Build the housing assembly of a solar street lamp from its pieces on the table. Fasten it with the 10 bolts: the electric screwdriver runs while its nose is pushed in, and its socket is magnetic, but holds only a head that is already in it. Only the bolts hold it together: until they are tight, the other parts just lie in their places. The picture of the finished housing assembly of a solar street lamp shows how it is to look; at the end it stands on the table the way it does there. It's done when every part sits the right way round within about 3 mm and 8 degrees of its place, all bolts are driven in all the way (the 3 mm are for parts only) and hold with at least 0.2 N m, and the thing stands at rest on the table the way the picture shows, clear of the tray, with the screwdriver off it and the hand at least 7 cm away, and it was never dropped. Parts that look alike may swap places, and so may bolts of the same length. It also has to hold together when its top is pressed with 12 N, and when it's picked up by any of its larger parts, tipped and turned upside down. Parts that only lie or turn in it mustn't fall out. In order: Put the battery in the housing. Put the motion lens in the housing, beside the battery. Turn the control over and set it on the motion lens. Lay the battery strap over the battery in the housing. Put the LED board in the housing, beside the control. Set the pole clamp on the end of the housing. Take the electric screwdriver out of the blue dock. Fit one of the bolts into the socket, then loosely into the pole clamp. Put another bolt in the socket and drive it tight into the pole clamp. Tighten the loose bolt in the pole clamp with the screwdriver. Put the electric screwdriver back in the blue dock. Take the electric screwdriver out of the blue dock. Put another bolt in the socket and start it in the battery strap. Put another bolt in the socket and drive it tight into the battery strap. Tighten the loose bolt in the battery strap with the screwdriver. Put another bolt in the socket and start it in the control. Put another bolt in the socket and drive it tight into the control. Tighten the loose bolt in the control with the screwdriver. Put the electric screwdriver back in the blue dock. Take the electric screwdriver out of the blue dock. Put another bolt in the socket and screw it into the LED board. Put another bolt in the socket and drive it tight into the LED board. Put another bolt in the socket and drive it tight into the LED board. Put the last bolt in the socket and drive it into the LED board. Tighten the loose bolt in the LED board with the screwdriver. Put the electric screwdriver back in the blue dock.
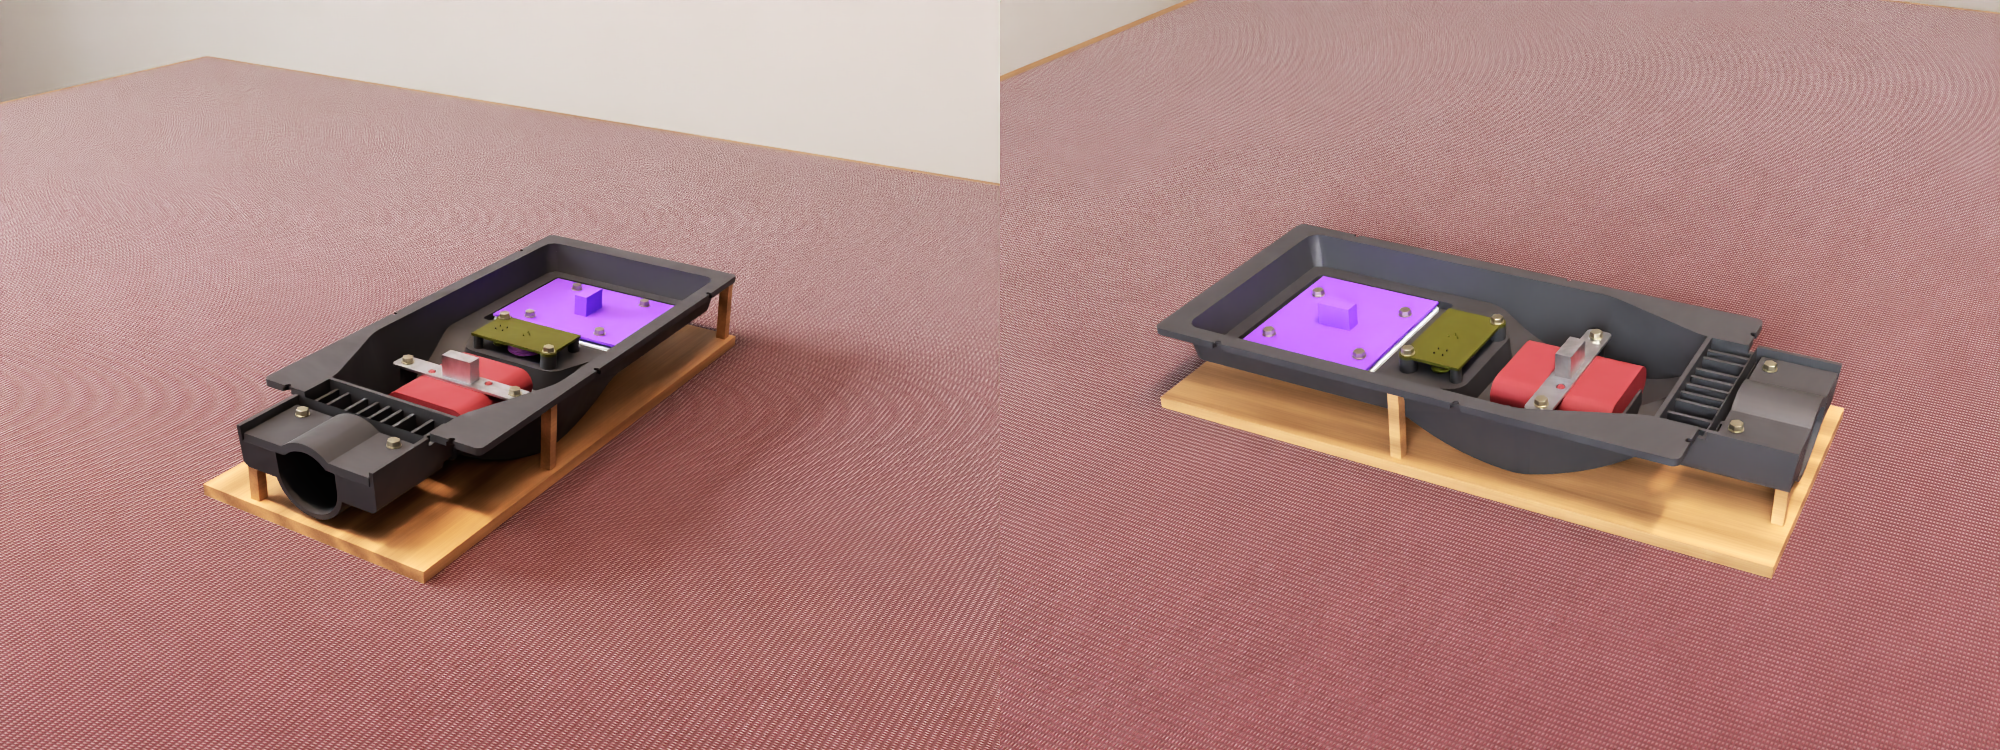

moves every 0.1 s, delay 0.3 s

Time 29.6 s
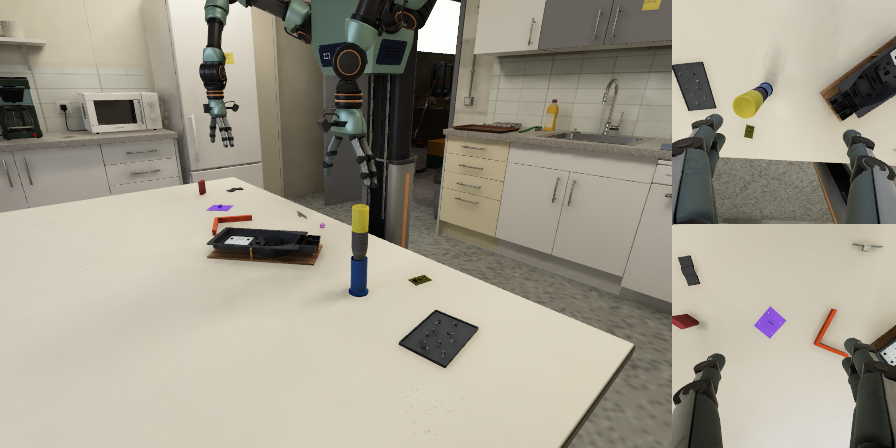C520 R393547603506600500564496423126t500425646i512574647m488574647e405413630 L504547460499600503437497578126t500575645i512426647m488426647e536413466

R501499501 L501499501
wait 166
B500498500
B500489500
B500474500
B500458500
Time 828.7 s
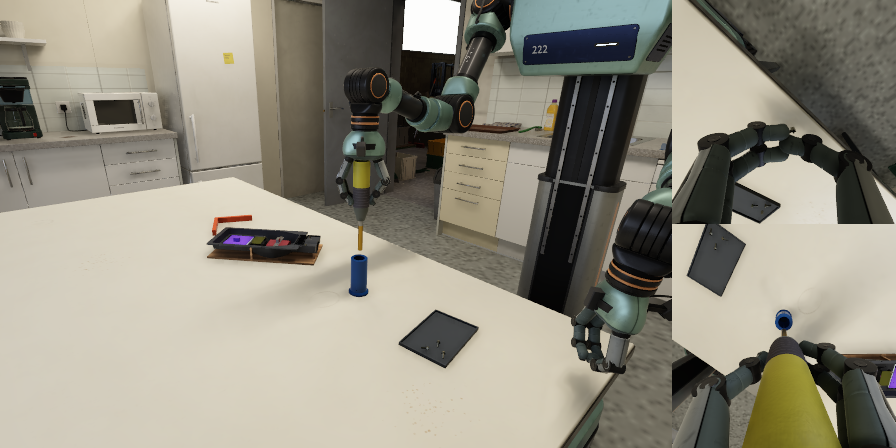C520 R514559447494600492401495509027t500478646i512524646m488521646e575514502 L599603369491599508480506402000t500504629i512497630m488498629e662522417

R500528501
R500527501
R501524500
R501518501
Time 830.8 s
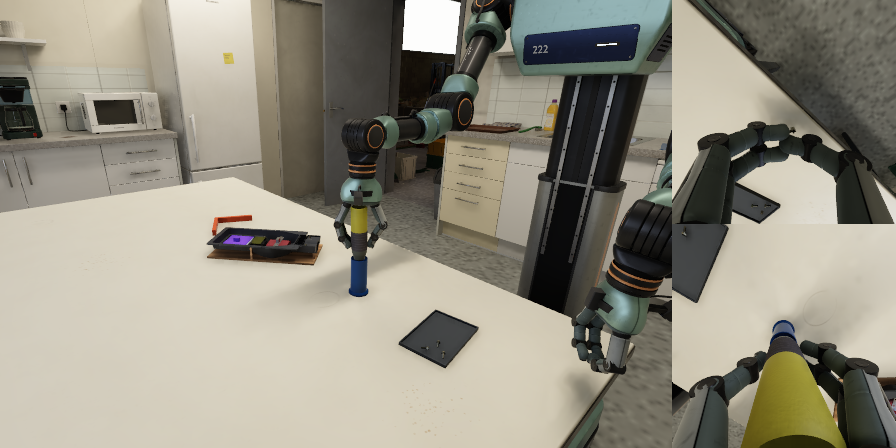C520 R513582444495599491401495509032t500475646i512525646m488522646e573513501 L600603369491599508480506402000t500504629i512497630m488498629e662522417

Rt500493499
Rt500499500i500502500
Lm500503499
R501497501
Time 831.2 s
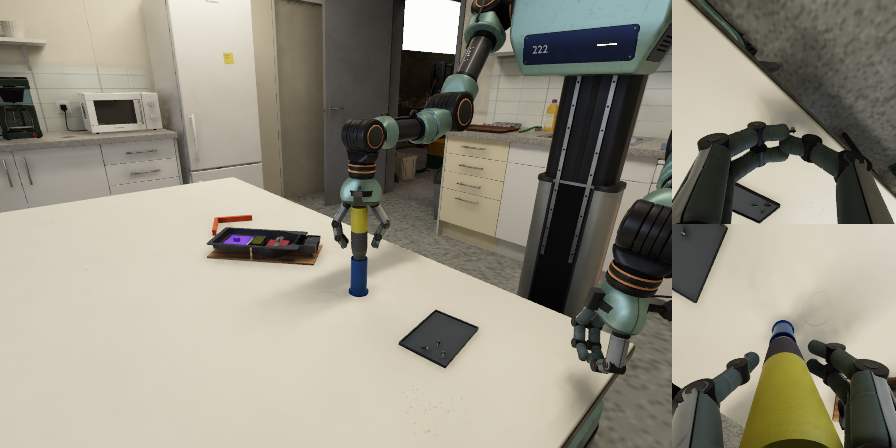C520 R513582444494599491401495509055t500462645i512535647m488534646e573513501 L599603369491599508480506402000t500504629i512497630m488498629e662522417

R501496501
Lt500496497
Lm500503498
hold
hold
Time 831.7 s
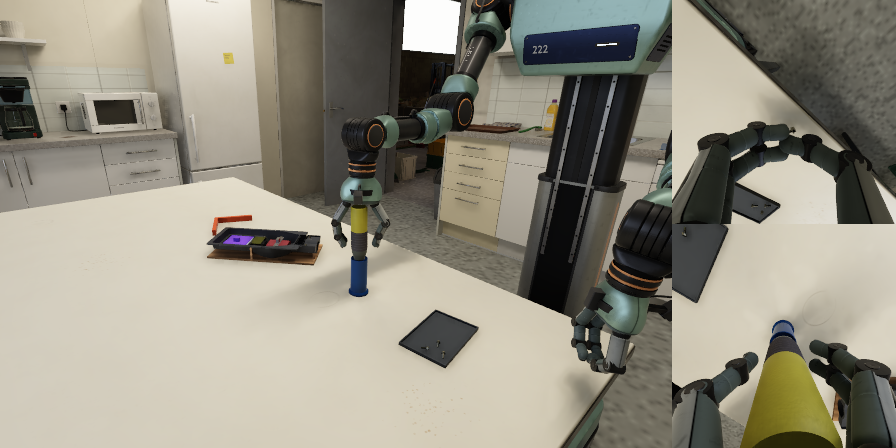C520 R513582444494599491401495509056t500463645i512536646m488535646e573513501 L599603369491599508480506402000t500504629i512497630m488498630e662522417

hold
Lt500495497
hold
hold
Lt500496497
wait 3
R500500500501500499500
R500501499503500498500
R499501498504500497500
R500501498504500497500
hold
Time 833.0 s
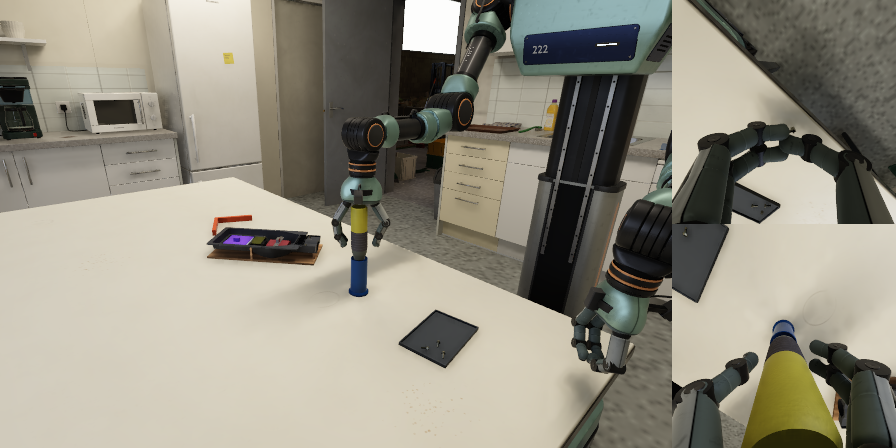C520 R513582444495600492400496509056t500463645i512536646m488535646e573513501 L599603369491599508480506402000t500504629i512497630m488498629e662522417

R501499501
hold
hold
hold
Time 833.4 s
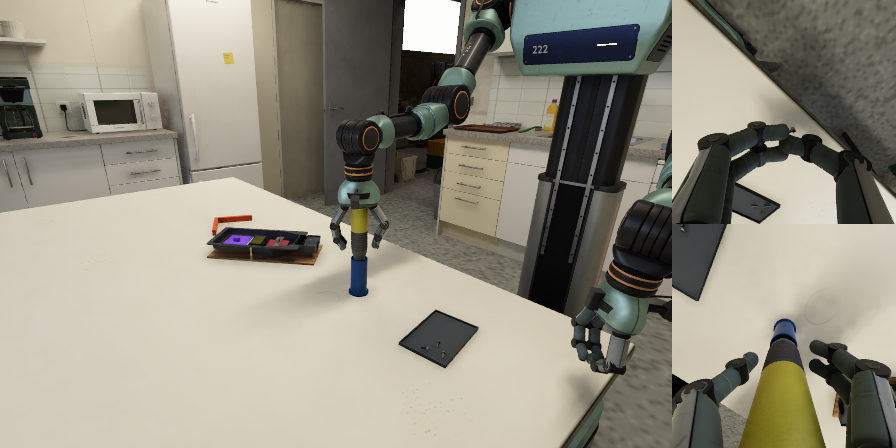C520 R513583443499600497400499509056t500463645i512536646m488535646e569509497 L599603369491599508480506402000t500504629i512497630m488498629e662522417

Rt500505500i500495500m500495500
hold
Rt500505500i500495500
Rt500505500i500495500m500495500
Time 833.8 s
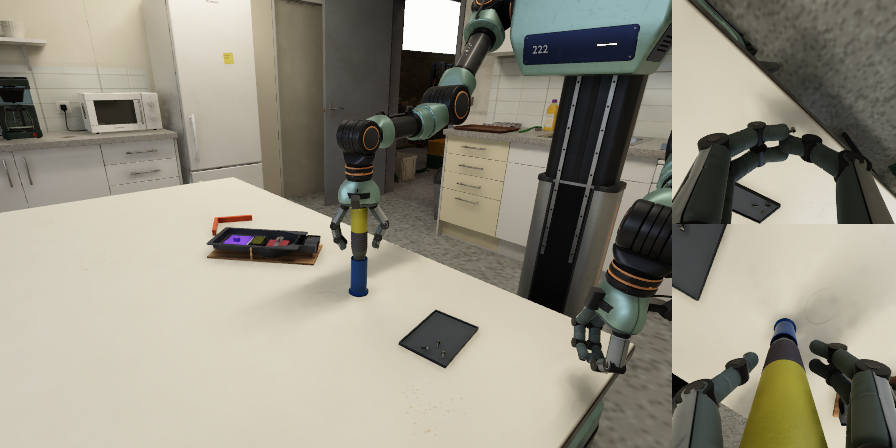C520 R513583444498600497400499509056t500463645i512536646m488535646e569509497 L600603369491599508480506402000t500504629i512497630m488498629e662522417

Rt500505500i500495500
Rt500505500i500495500m500495500
Rt500505500i500495500m500496500
Rt500505500i500495500m500496500
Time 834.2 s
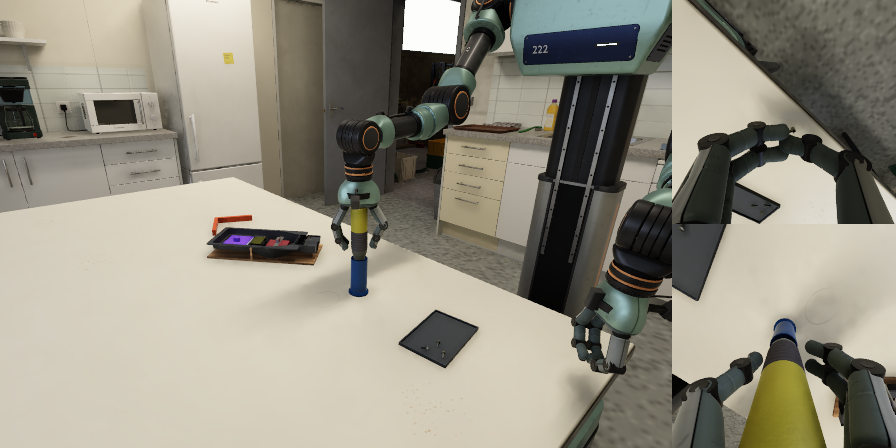C520 R513583443499600497400499509046t500468646i512531647m488531646e569509497 L599603369491599508480506402000t500504629i512497630m488498629e662522417

Rt500501500i500495500m500496500
Rt500499500i500495500m500496500
Ri500500499m500496500
Rt500505499i500498499m500499500
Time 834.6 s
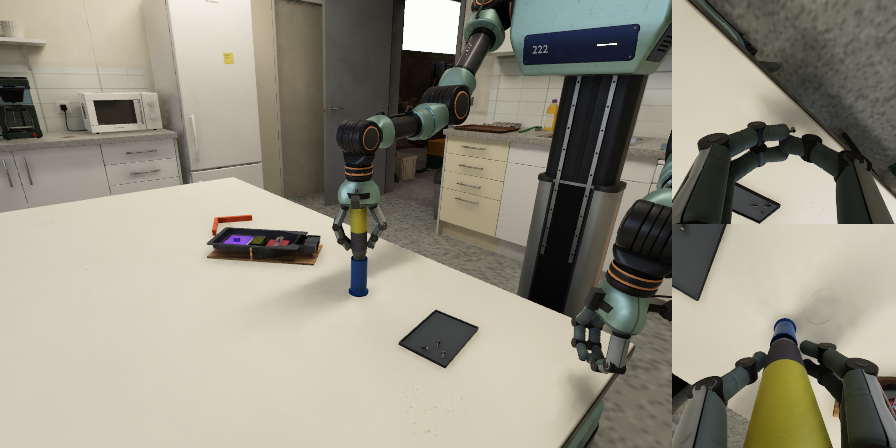C520 R513583444499600497400499509035t500473646i512525647m488526646e569509497 L599603369491599508480506402000t500504629i512497630m488498629e662522417

Rt500515496i500491498m500493498
Rt500524491i500484495m500486495
Rt500525489i500481493m500482493
Rt500525490i500480493m500481493
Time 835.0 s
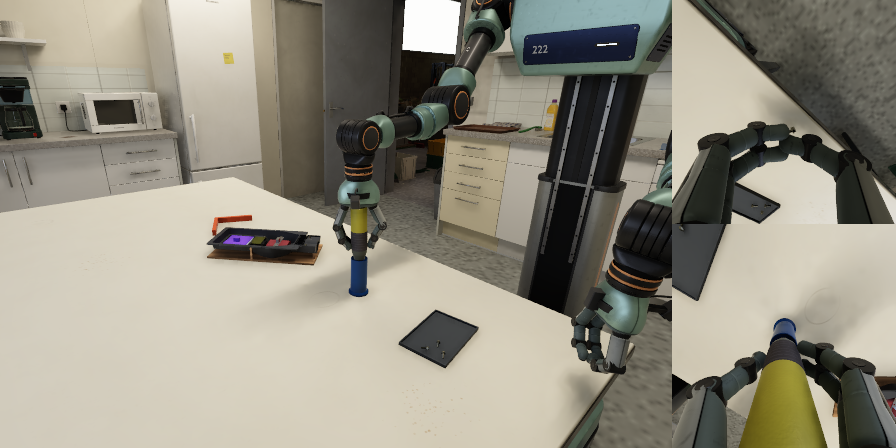C520 R513583444498600497400499509033t500473646i512523646m488522647e569509497 L599603369491599508480506402000t500504629i512497630m488498629e662522417

hold
Rt500523491
hold
hold
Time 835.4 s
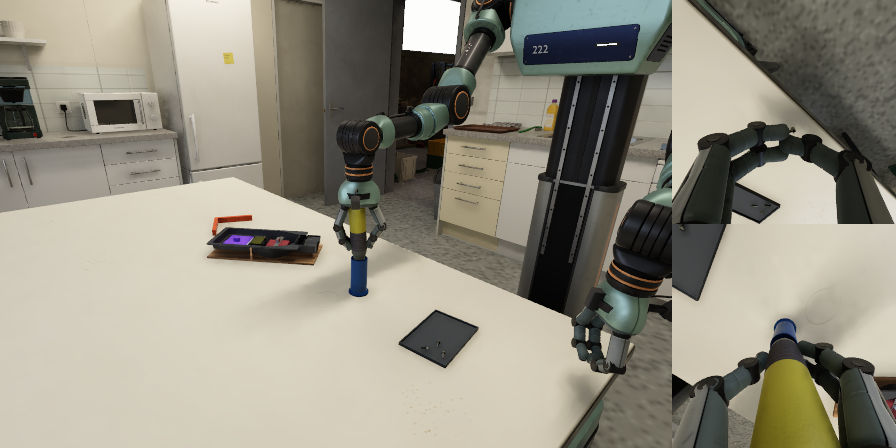C520 R513583443499600497400499509028t500477645i512522646m488522646e570509497 L599603369491599508480506402000t500504629i512497630m488498629e662522417

hold
hold
hold
Ri500479493
hold
hold
hold
hold
hold
hold
hold
hold
hold
Ri500479492
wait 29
Ri500479491
hold
hold
Ri500479492
Rt500523491
hold
hold
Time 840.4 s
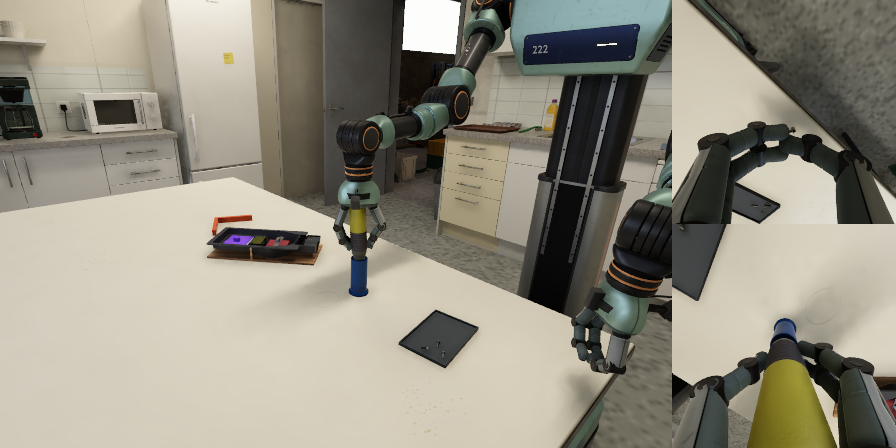C520 R513583444499600497400499509028t500476645i512521646m488522646e569509497 L599603369491599508480506402000t500504629i512497630m488498629e662522417

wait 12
R501495501
R501484501499500502500
R501470501498500504500
R502458502498500505500
R503454502499500504500
R504455499498502502500
R506463495496505498500
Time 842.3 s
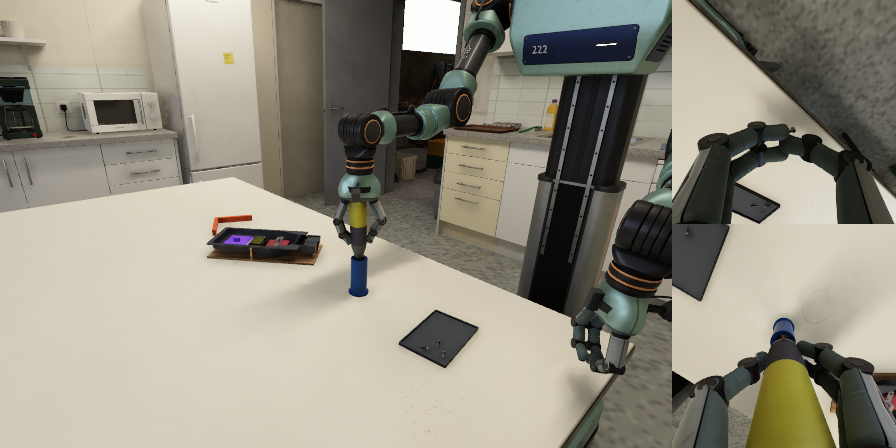C520 R512578444496600496400496509028t500476645i512521646m488522646e572511499 L599603369491599508480506402000t500504629i512497630m488498629e662522417

R509480490494509494500
R512495487491512490500
R515504485490514488500
R515504485490514489500
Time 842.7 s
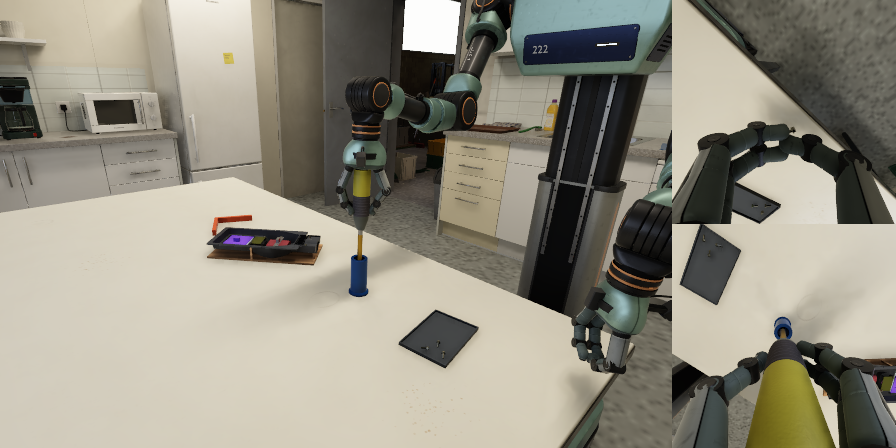C520 R514561443493599492401494512028t500476645i512521646m488522646e575513499 L600603369491599508480506402000t500504629i512497630m488498629e662522417

R516503485491514488500
R515501487492514488500
R514499487492514487500
R514498488493514487500
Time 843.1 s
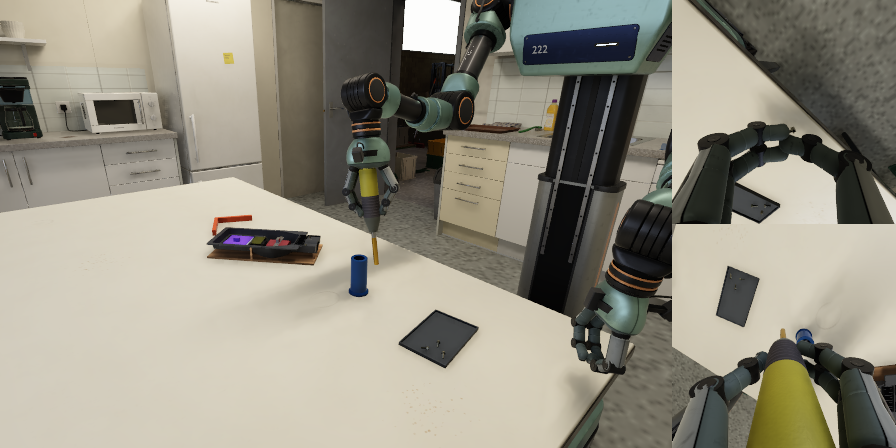C520 R519561436505598480405511530028t500476645i512521646m488522646e573512500 L599603369491599508480506402000t500504629i512497630m488498629e662522417

R514497488493514486500
R514496489494513486500
R513494489494513486500i500479491
R511493489495513486500
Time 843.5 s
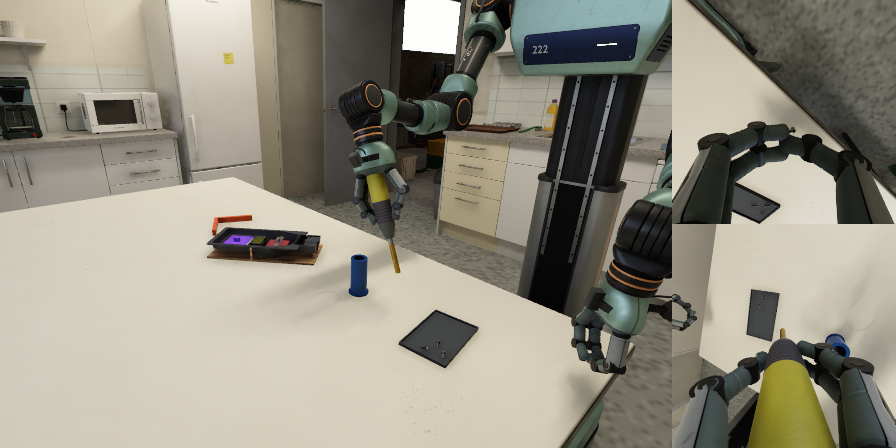C520 R525561429517593467417531546028t500476645i512521646m488522646e573513501 L599603369491599508480506402000t500504629i512497630m488498629e662522417

R510493491496512486500
R508493493497510488500
R506494495497507492500
R504495497498504495500
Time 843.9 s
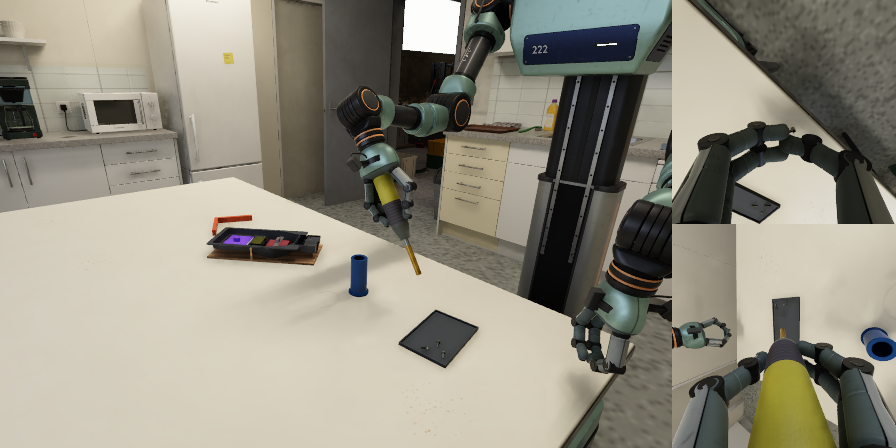C520 R530560424527585455434550556028t500476645i512521646m488522646e572513503 L599603369491599508480506402000t500504629i512497630m488498629e662522417

R503497500499502497500
hold
R501498501
hold
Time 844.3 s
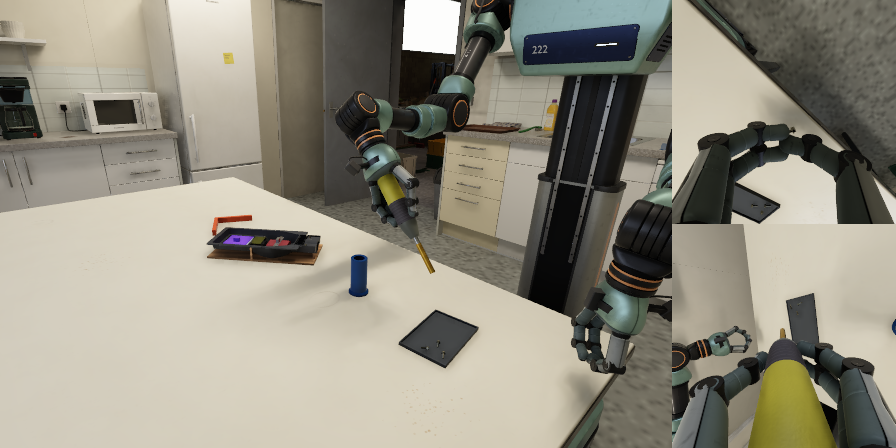C520 R532558421533579449448560561028t500476645i512521646m488522646e572514504 L599603369491599508480506402000t500504629i512497630m488498629e662522417

hold
hold
B501499500
Rt500522492 B505493500
B512482500
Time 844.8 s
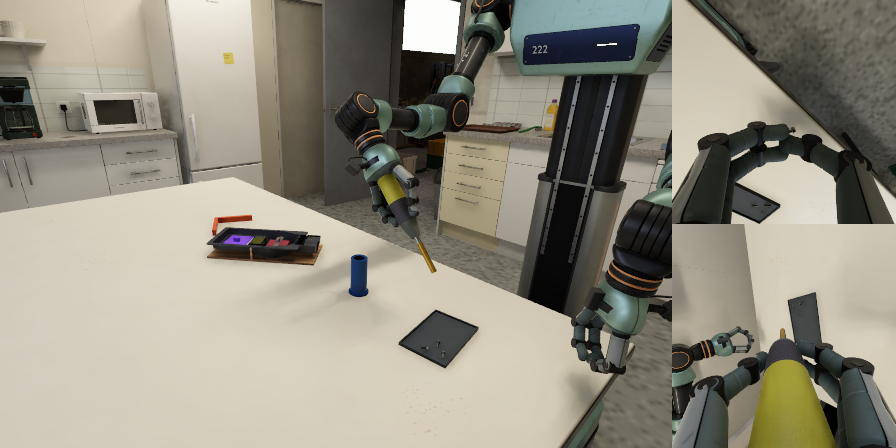C520 R532558420534579448449561561028t500476645i512521646m488522646e571514504 L599603369491599508480506402000t500504629i512497630m488498629e662522417

B520470500
B528460501
B533454501
B537448500
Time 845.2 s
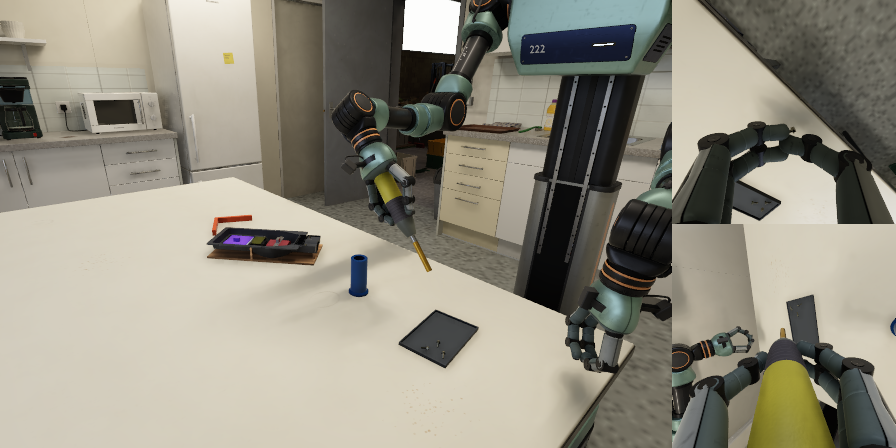C520 R529557421533579449449561561028t500476645i512521646m488522646e568513505 L596603370490599508480506402000t500504629i512497630m488498629e658522418

B538446500
B538446501
B535450501
B531455500
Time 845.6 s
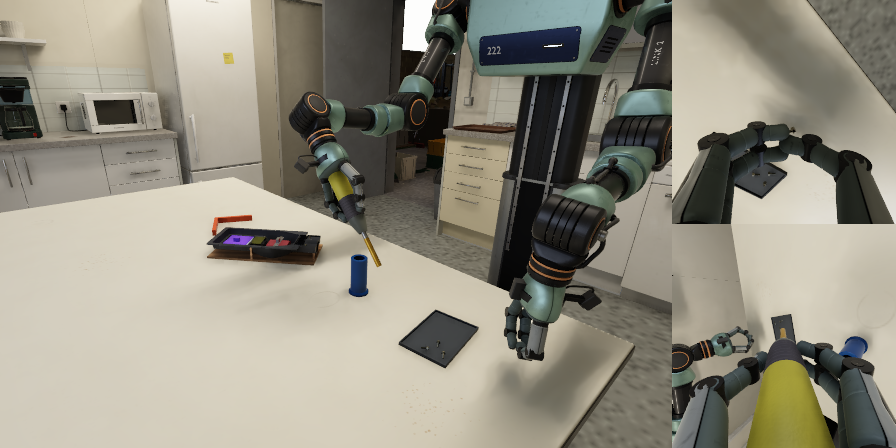C520 R504558428534579449449561561028t500476645i512521646m488522646e547513511 L571603377491599508480506402000t500504629i512497630m488498629e637522424

B526463500
B518474500
B511485500
hold
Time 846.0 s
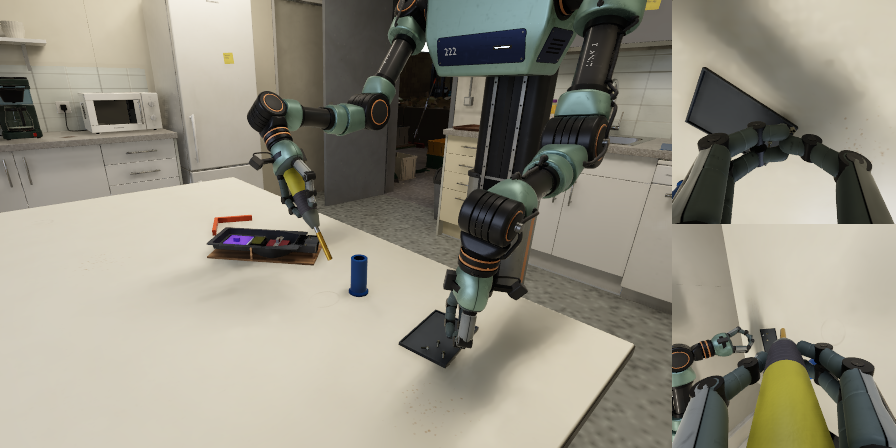C520 R481558435534579448449561560028t500476645i512521646m488522646e523514518 L548603384491599508480506402000t500504629i512497630m488498629e613523431

hold
hold
hold
hold
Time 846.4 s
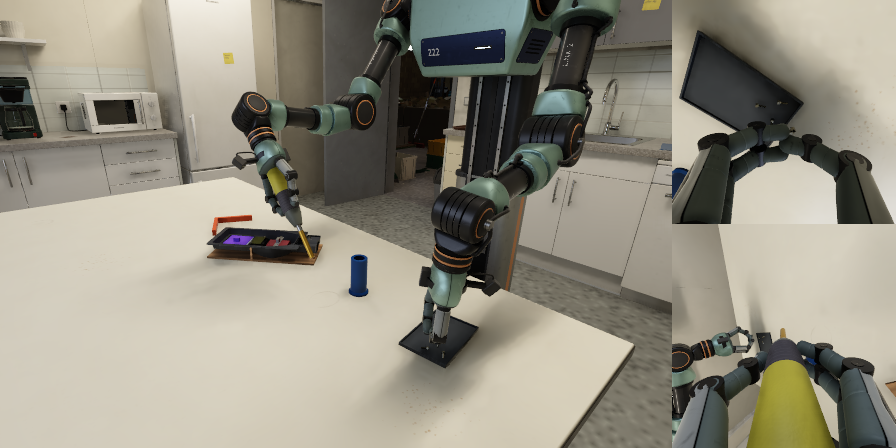C520 R475558437534579448449561560028t500476645i512521646m488522646e514514520 L542603386491599508480506402000t500504629i512497630m488498629e604523434

hold
hold
hold
hold
